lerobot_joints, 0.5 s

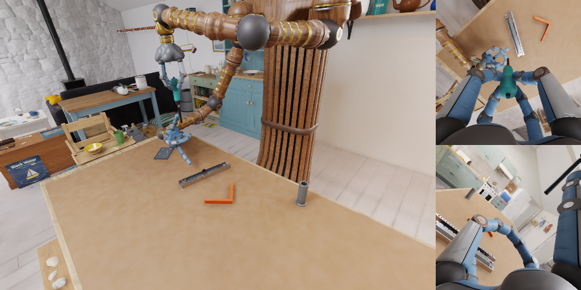R joints 70 23 -64 69 120 -98 -9, 598 -228 203, 9 98 18, 100 -9 0, 0, tips 0 -7 163, 139 0 163, 0 8 163, -140 0 162. L joints -2 94 -79 82 92 -102 6, 606 -217 508, 0 1 -100, -19 98 1, 29, tips 0 24 177, 25 -2 178, 0 -25 178, -24 -1 178. Torso joints 453. Base. Camera 1161 658 737, -59 -65 -49, -71 70 -7
{"right_j1.pos": 70.2, "right_j2.pos": 23.0, "right_j3.pos": -64.4, "right_j4.pos": 69.0, "right_j5.pos": 119.9, "right_j6.pos": -97.9, "right_j7.pos": -9.2, "right_grip.pos": 0, "right_thumb_x.pos": 0.0, "right_thumb_y.pos": -7.3, "right_thumb_z.pos": 162.8, "right_index_x.pos": 139.5, "right_index_y.pos": 0.1, "right_index_z.pos": 163.3, "right_middle_x.pos": 0.0, "right_middle_y.pos": 7.5, "right_middle_z.pos": 163.0, "right_ring_x.pos": -139.9, "right_ring_y.pos": 0.0, "right_ring_z.pos": 162.2, "left_j1.pos": -2.2, "left_j2.pos": 94.3, "left_j3.pos": -79.3, "left_j4.pos": 82.4, "left_j5.pos": 92.5, "left_j6.pos": -101.8, "left_j7.pos": 6.1, "left_grip.pos": 15, "left_thumb_x.pos": 0.0, "left_thumb_y.pos": 24.4, "left_thumb_z.pos": 177.4, "left_index_x.pos": 25.0, "left_index_y.pos": -1.7, "left_index_z.pos": 177.7, "left_middle_x.pos": -0.1, "left_middle_y.pos": -24.6, "left_middle_z.pos": 178.0, "left_ring_x.pos": -23.7, "left_ring_y.pos": -1.3, "left_ring_z.pos": 178.2, "t1.pos": 452.7, "forward.pos": 0.0, "left.pos": 0.0, "turn_left.pos": 0.0}

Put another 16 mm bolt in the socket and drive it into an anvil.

{"right_j1.pos": 70.1, "right_j2.pos": 22.7, "right_j3.pos": -64.4, "right_j4.pos": 69.3, "right_j5.pos": 119.7, "right_j6.pos": -97.7, "right_j7.pos": -9.0, "right_grip.pos": 0, "right_thumb_x.pos": 0.0, "right_thumb_y.pos": -6.8, "right_thumb_z.pos": 162.4, "right_index_x.pos": 142.4, "right_index_y.pos": 0.1, "right_index_z.pos": 160.7, "right_middle_x.pos": 0.0, "right_middle_y.pos": 7.1, "right_middle_z.pos": 162.0, "right_ring_x.pos": -139.1, "right_ring_y.pos": 0.0, "right_ring_z.pos": 163.0, "left_j1.pos": -2.2, "left_j2.pos": 94.3, "left_j3.pos": -79.2, "left_j4.pos": 82.4, "left_j5.pos": 92.5, "left_j6.pos": -101.8, "left_j7.pos": 6.4, "left_grip.pos": 8, "left_thumb_x.pos": 1.0, "left_thumb_y.pos": -0.4, "left_thumb_z.pos": 161.6, "left_index_x.pos": -20.0, "left_index_y.pos": -5.7, "left_index_z.pos": 142.7, "left_middle_x.pos": -2.2, "left_middle_y.pos": 15.9, "left_middle_z.pos": 149.7, "left_ring_x.pos": 22.3, "left_ring_y.pos": -3.1, "left_ring_z.pos": 141.3, "t1.pos": 452.8, "forward.pos": 0.1, "left.pos": 0.0, "turn_left.pos": 0.0}
